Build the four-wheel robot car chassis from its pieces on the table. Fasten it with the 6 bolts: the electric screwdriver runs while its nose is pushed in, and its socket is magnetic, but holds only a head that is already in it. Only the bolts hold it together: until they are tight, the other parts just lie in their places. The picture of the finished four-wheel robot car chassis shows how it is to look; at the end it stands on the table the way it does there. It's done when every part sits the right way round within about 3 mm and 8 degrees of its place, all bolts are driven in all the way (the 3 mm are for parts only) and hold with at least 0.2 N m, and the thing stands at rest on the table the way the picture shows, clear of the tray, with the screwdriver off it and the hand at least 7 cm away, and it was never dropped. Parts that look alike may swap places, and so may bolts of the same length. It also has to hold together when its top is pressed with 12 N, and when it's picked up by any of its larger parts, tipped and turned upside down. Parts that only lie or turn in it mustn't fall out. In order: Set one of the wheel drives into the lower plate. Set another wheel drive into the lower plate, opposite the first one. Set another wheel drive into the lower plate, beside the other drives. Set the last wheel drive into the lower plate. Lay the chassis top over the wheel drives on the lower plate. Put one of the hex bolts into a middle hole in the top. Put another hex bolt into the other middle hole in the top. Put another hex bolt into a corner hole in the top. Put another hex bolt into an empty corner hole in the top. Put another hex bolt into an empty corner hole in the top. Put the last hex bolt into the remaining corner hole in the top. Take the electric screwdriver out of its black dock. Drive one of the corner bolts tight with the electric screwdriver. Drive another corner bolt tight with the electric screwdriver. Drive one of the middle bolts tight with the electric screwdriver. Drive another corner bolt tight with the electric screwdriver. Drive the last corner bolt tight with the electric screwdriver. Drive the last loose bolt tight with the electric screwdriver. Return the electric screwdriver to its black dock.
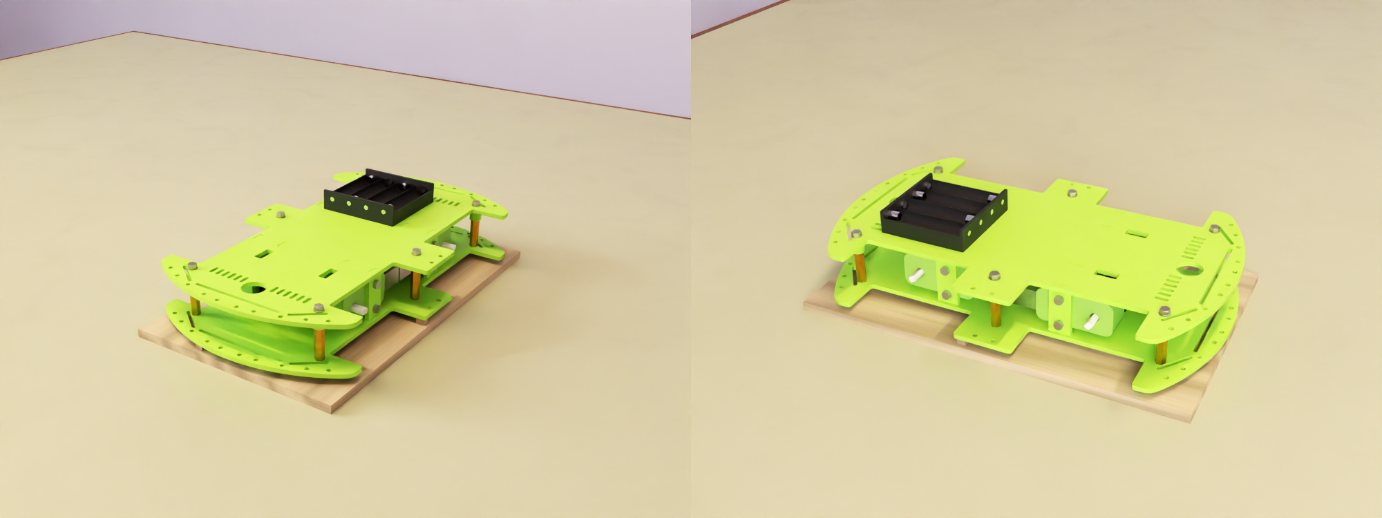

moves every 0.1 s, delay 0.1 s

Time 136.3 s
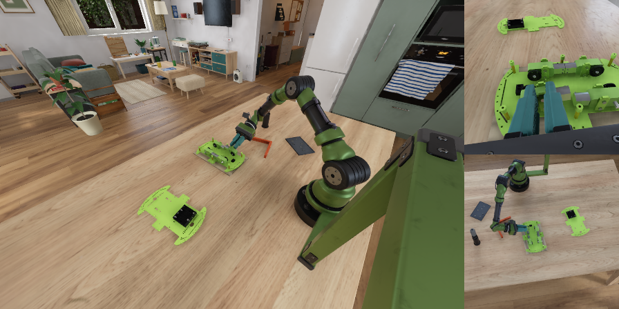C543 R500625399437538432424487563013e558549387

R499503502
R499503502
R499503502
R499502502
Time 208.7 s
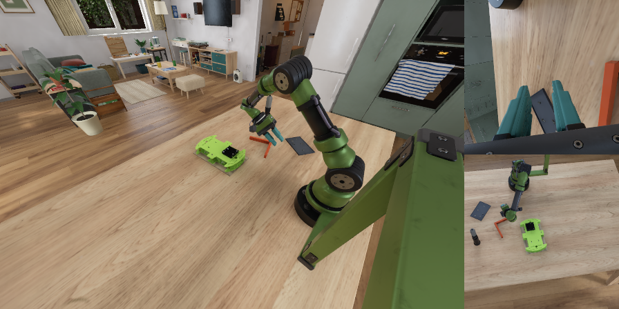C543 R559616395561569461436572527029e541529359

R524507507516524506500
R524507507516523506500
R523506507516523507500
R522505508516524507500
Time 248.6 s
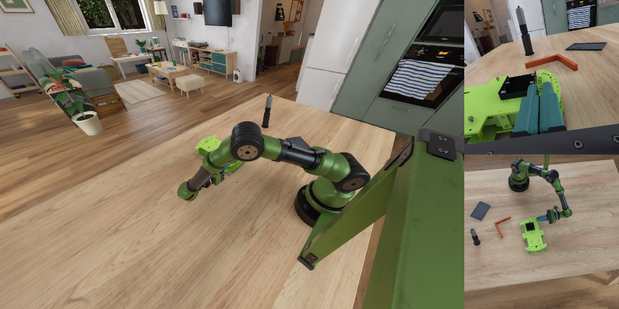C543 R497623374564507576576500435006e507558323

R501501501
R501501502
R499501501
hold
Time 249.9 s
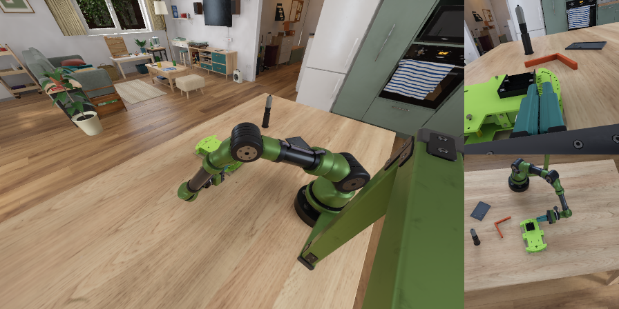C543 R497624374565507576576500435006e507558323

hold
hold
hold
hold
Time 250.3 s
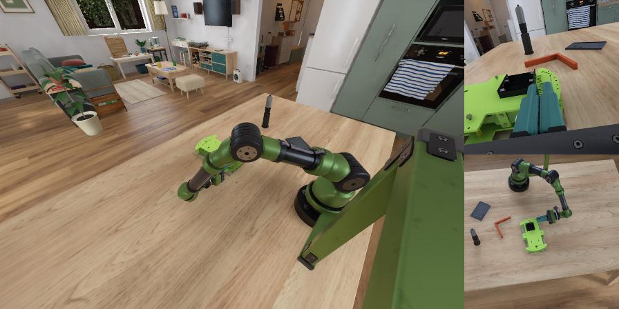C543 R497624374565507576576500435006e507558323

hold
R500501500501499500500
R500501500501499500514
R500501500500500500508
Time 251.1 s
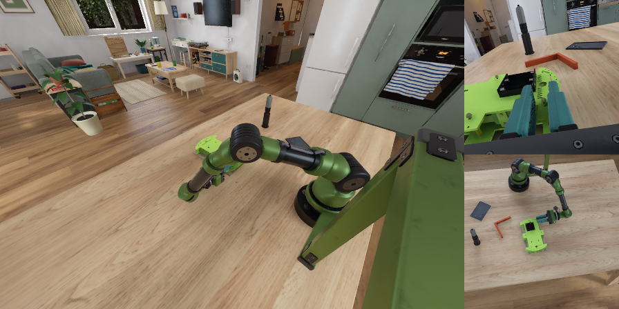C543 R497624374564507576576500436014e507559323

hold
hold
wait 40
R498493498
R495485494
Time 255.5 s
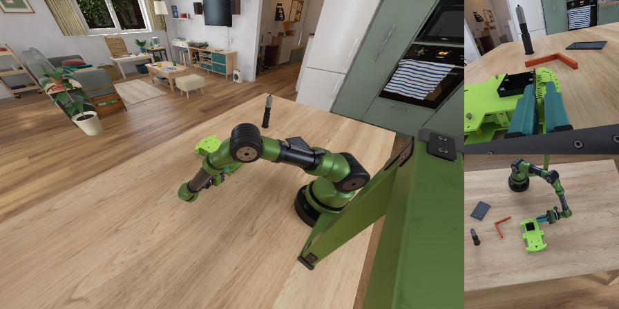C543 R496623373564507576576500436014e507558322

R497479494502503503500
R504478496504508508500
R515483505506515514500
R525491514508520517504e508485527
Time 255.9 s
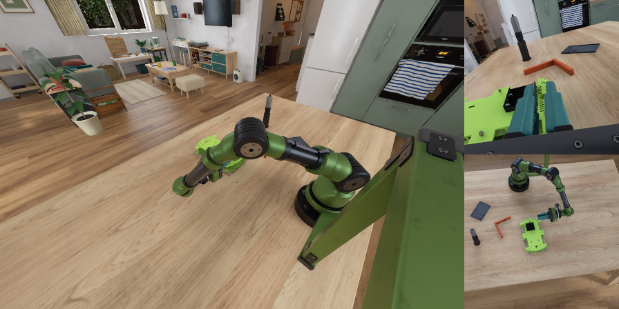C543 R498615373572511569568512427014e510552322

R528496519509523518500
R528498519509524517503
R526499518509524517500
R526500517509524516504
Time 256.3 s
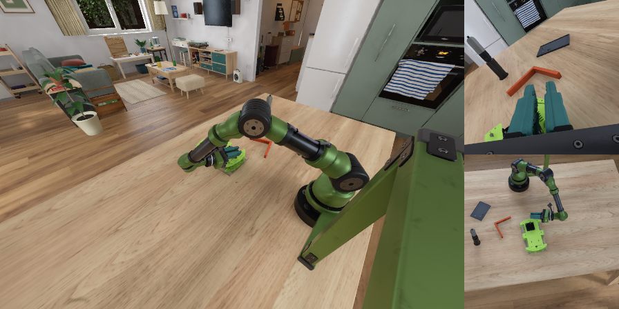C543 R510613380587524543533537413014e514547336

R526501516509524516500
R528502515510524516506
R531504514511525515500
R534504513512525514500
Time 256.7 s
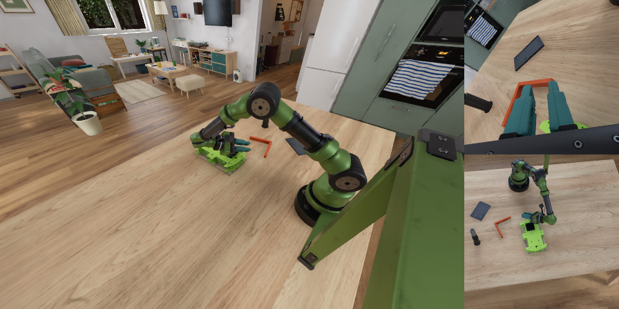C543 R523614387590540515491553416020e522541348

R534505511512525513500
R532505510512525512504
R529506509512526511500
R526506510512526510500
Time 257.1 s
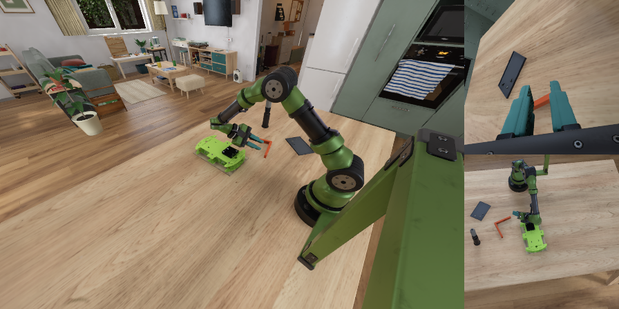C543 R537617391583555491452562438024e533534357

R523507510512526509500
R521507511512527508500
R520507512511528508500
R518506514511528507505
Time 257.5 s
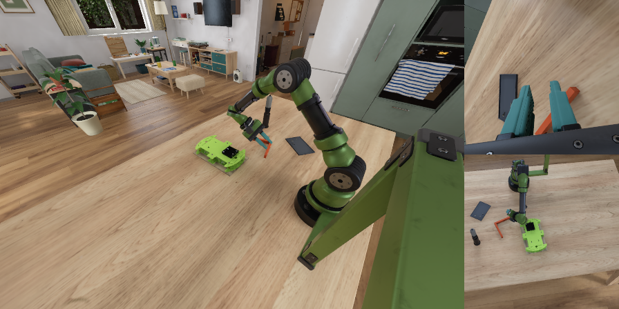C543 R546620396567568471426562474024e541531363

R517506515512527506500e521496513
R516506516512527506500
R516505516512528506500
R516504516512528505497
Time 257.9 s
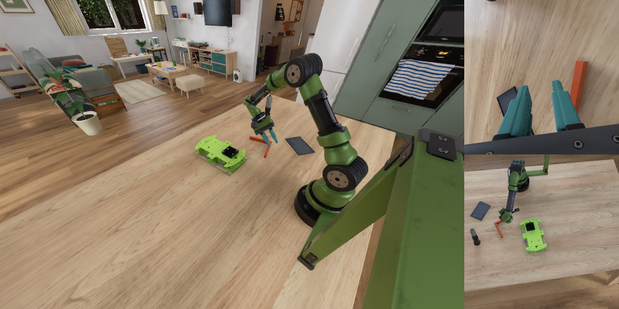C543 R554622402546579460419556518029e550530367

R516504516512527505500
R516504516511527505500
R517503515511528505507
R518502515512528504500
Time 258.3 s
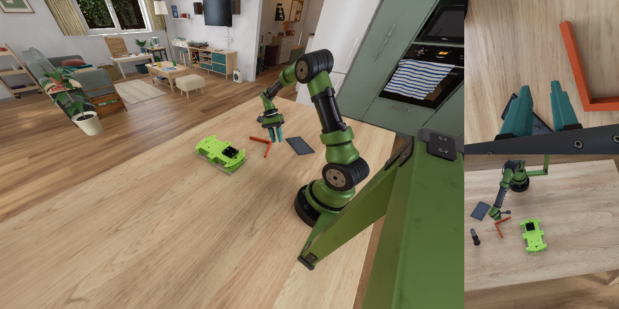C543 R561624409523589460432544558026e558528369

R518501516512528504500
R518501516511528505500
R519500517511528505500
R519499517511528505500
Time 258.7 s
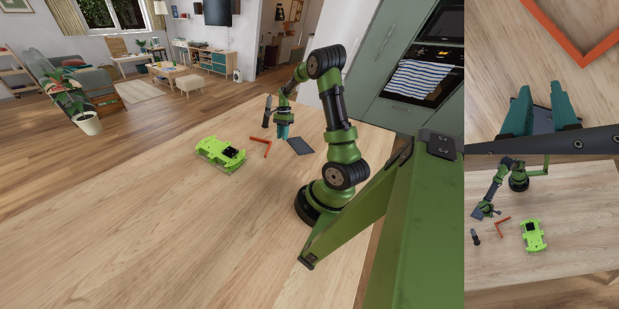C543 R569624416502596471461528588026e564525369

R519498517511528505500
R520498517511528505500
R520498517511528505500
R520498518511528504500
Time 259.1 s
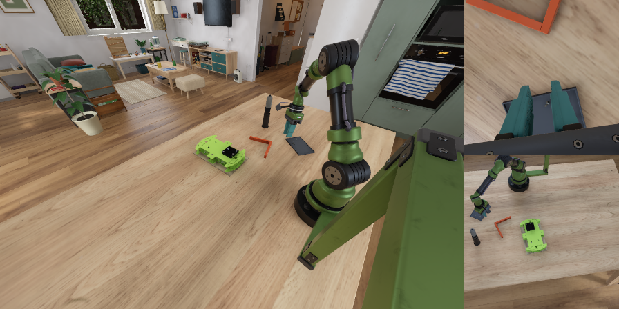C543 R578623423486598489500511599026e570523367

R519505516509525504500
R516513514508522503500
R511520509505514502500
R504522503502506501500
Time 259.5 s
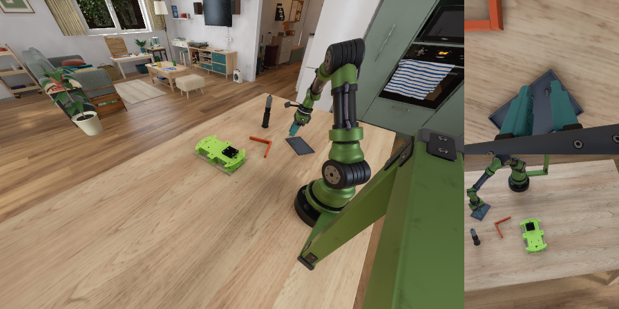C543 R585628428481598506531501595026e573524369

R500516500
R500507500
R500501500
hold
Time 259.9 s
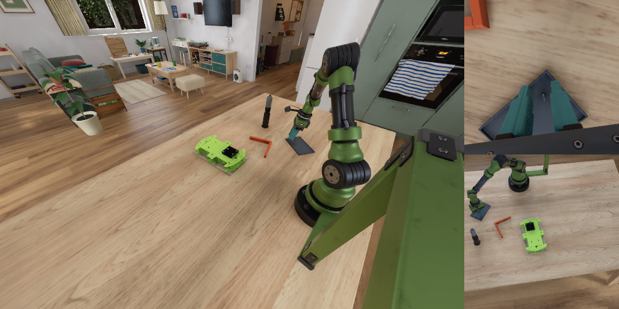C543 R585632428481598506532500595026e574525371

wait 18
R500501500500500500486
R500504500
R500508500
R500510500
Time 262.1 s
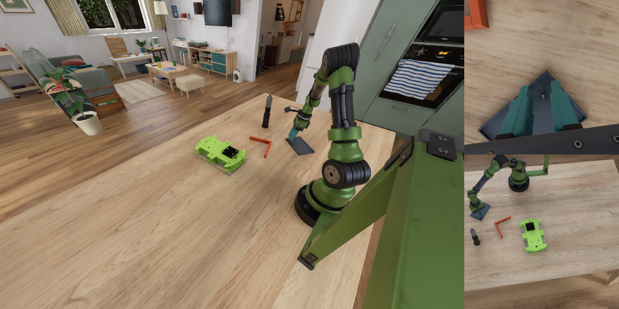C543 R585634429481598506532500595020e574526372

R500510500499500501500
R500508500
R500505501
R499503500
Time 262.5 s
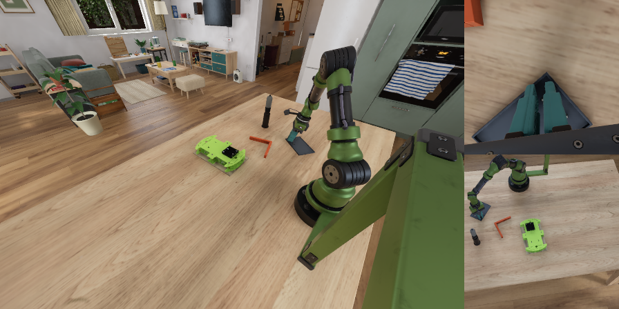C543 R585637429480598505532501595012e574527374

R500501500
hold
R500500500500500500488
R500500500
hold
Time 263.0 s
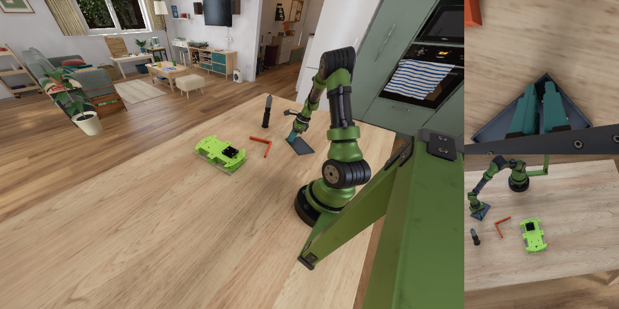C543 R585638429480598505532501595007e574528374

hold
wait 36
R500496500
R500488501
R496480499500499502500
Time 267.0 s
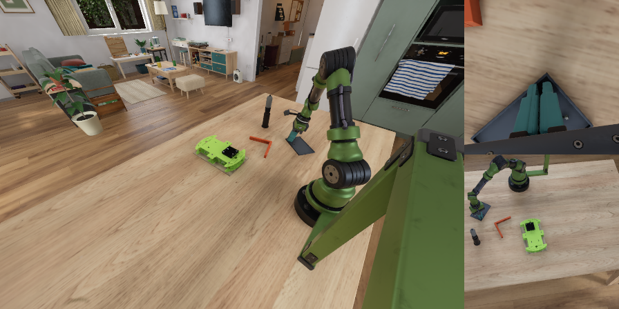C543 R585637429480598505532501595006e574527373

R487475495500497506500
R475476489499495512500
R462483483498492519500
R454489478498489524500
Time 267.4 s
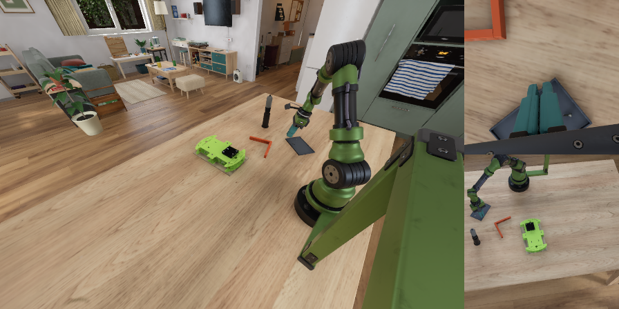C543 R577627426467594504526505596006e576522367

R453491476498488526500
R453491476499489526500
R452490477499489526500
R452489477499489526500
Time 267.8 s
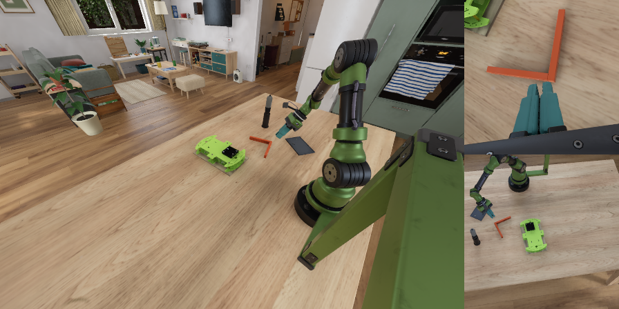C543 R556623416435576494506512599006e581523368

R452488475499489526500
R452489474499489526500
R454490474499489526500
R455490474499490526500
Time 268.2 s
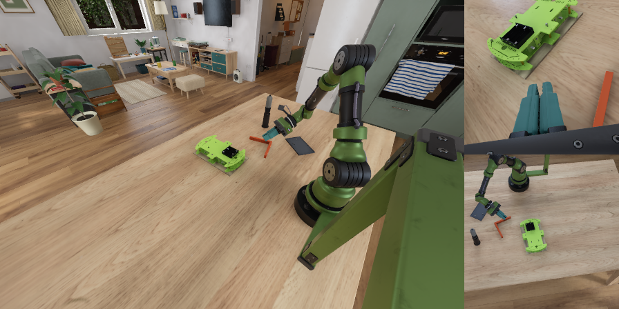C543 R535618406414547481485511598006e584528374

R456489474500490525500e506521521
R460492475500491522500
R466501480500493518500
R475511485500495512500
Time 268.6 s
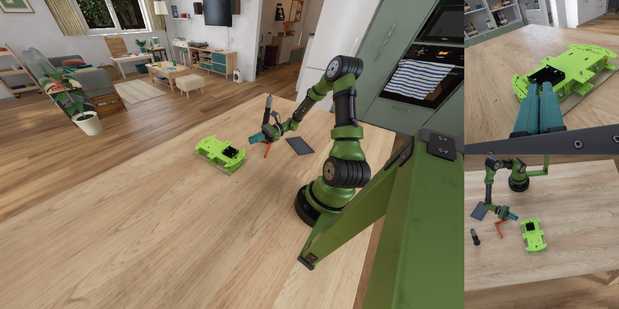C543 R517615395406515468468503595006e585538383

R486517491500498506500
R494516496
hold
R500502500500500499500
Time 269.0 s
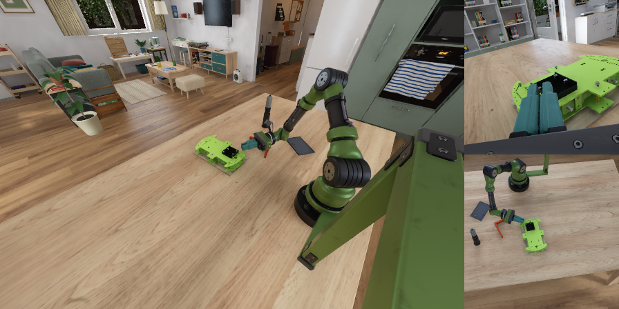C543 R512620392406507466465500594006e584544388

hold
hold
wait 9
R500501500
R499502500500500501500
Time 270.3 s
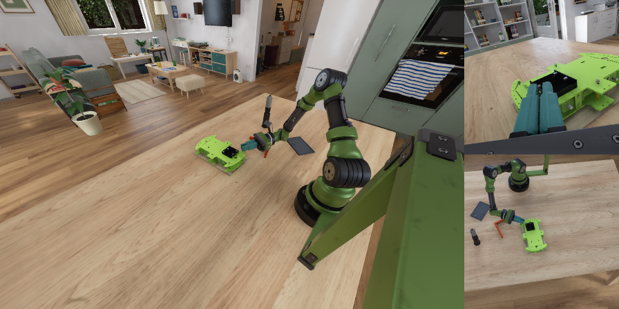C543 R512621392406508466465500594006e584544388

R499503500
R499503500
R500503500
R500503500
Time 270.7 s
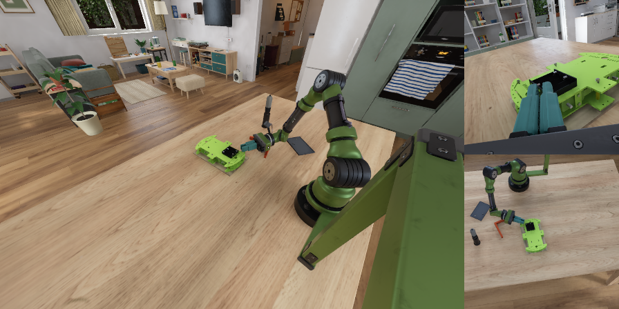C543 R511622392406507466465499594006e584546389

hold
R500502500
R499502500
R498503500
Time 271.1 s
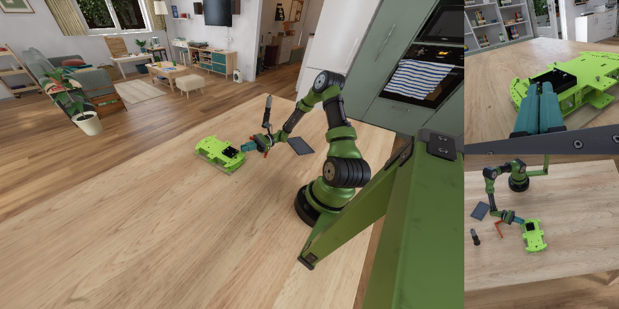C543 R511622392406507465465500594006e584546389

hold
R500501499
R500500500
R500500502
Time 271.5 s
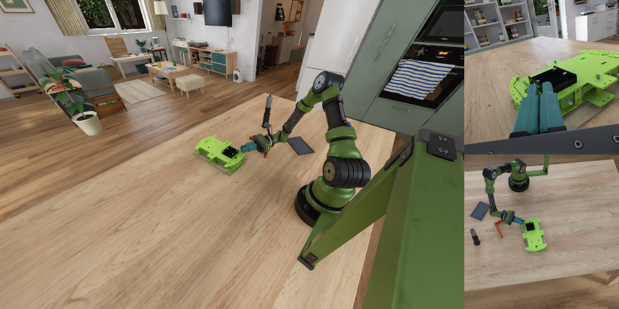C543 R511623392406507466465499594006e584547390

R499500502
R499501500
hold
R499501500
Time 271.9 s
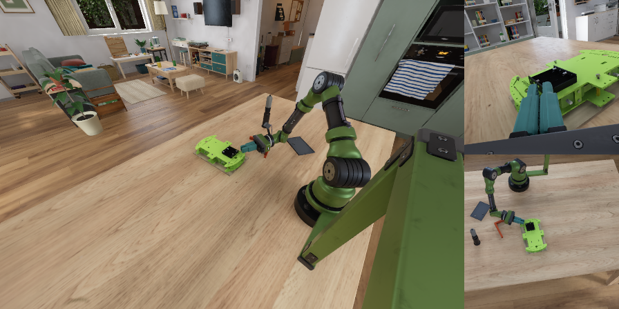C543 R511624392406507465465500594006e584547390

R499501500
hold
hold
hold
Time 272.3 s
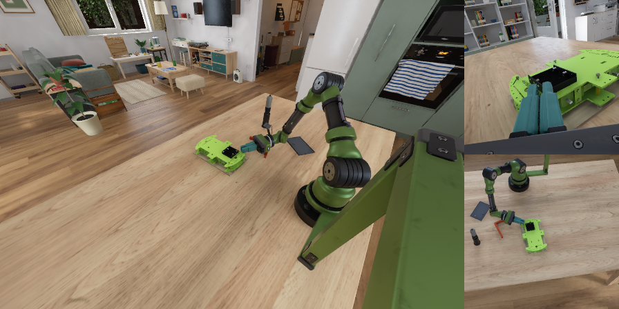C543 R511624392406507465465500594006e584547390

hold
hold
hold
hold
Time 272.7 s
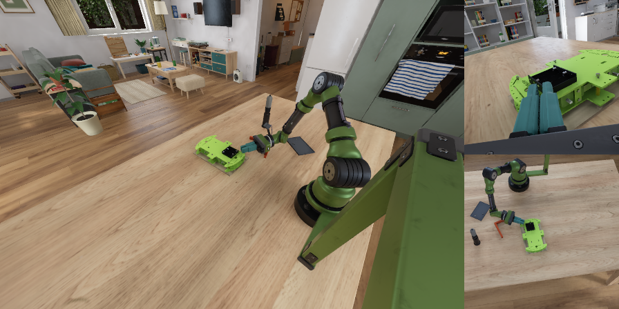C543 R511624392406507465465500594006e584547390

hold
hold
R499501500
R499502500500500500514
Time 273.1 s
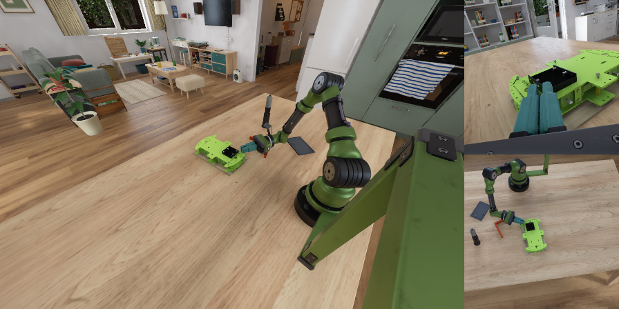C543 R511624392406507465465500594006e584547390

R499502500500500500508
hold
hold
hold
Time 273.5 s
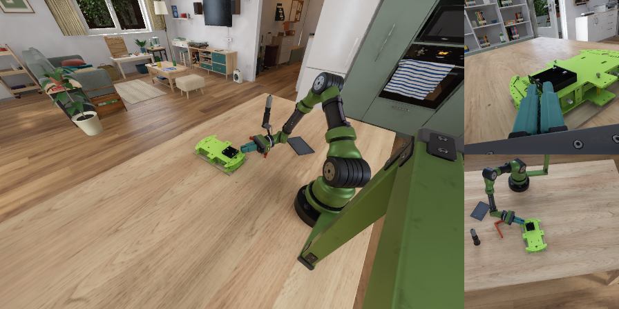C543 R511624392406507465465500594014e584548390

hold
hold
hold
hold
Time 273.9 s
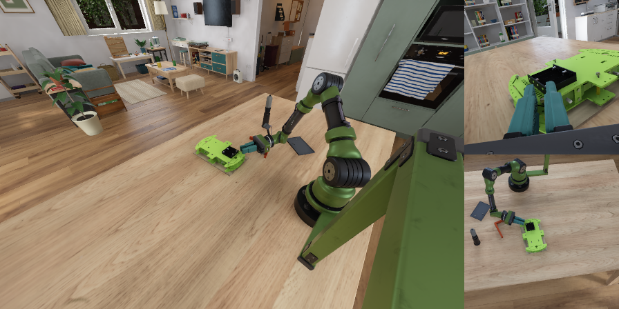C543 R511624392406507465465500594014e584548390

hold
hold
hold
hold
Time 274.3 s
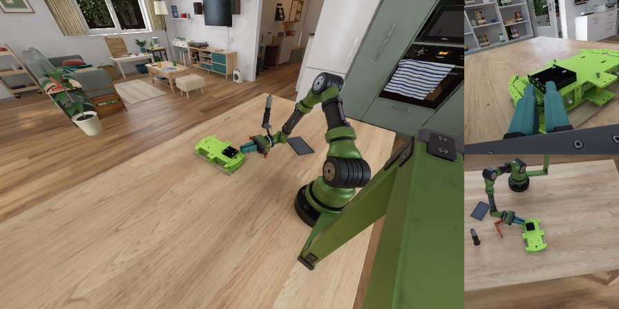C543 R511624392406507465465500594014e584548390

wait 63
R503495501
R507486502
R515481507498503498500
R524479512495506494504e503474482
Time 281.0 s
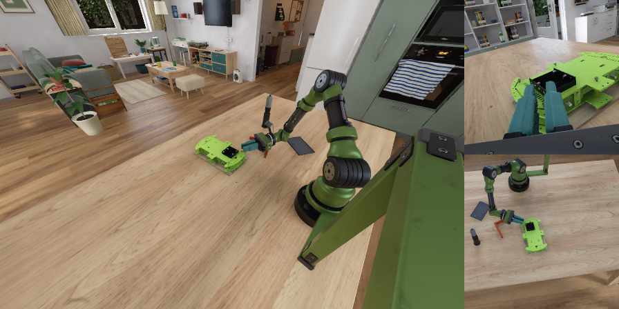C543 R514619393406508467467501594014e586543387

R530485518492511490500
R531493524488516486500
R531499527486520483500
R532501527486521482503
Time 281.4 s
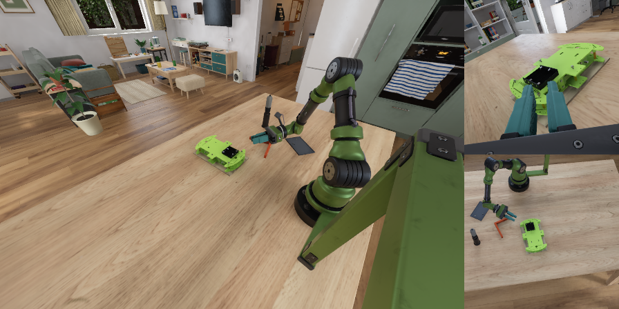C543 R528615403404522486491521597018e585532378

R534502526486521483500
R535502525486521483503
R535502523485521483500
R535503523486522483500
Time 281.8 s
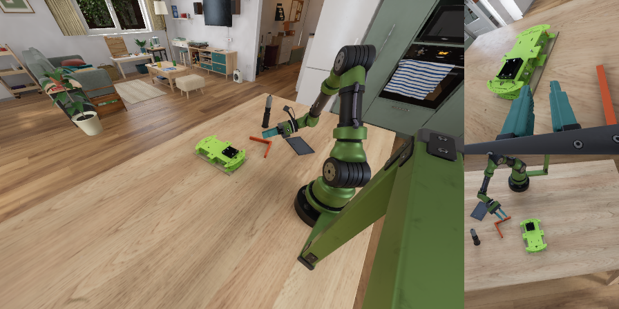C543 R543616413411545508528539587024e583524369

R536504522486522483500
R537503521486522484500
R538503520487522484500
R539504519487523483505
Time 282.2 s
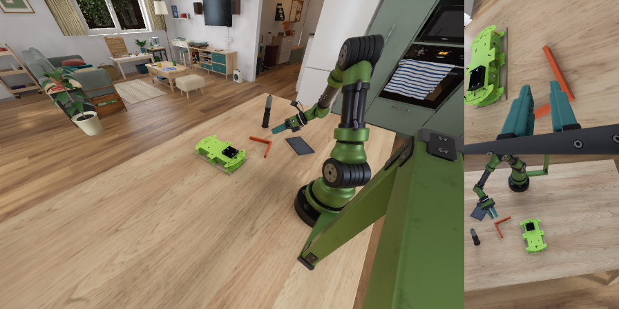C543 R557617421427565521560545567024e580520364

R539505519488523483500
R539506517488524484500
R538506515488524484500
R537506514489524483497
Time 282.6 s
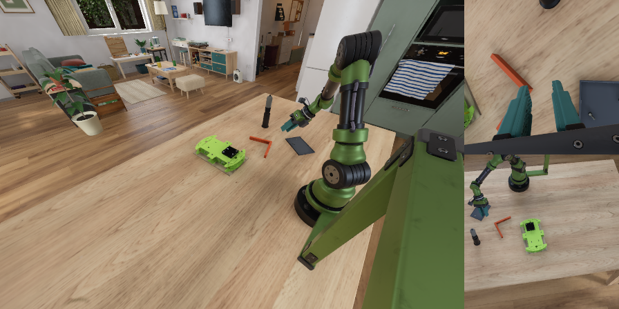C543 R576620429458586528589535529029e574518361

R537506512490524483500
R537506510490525484500
R534510509491523485500
R529517507493519487500
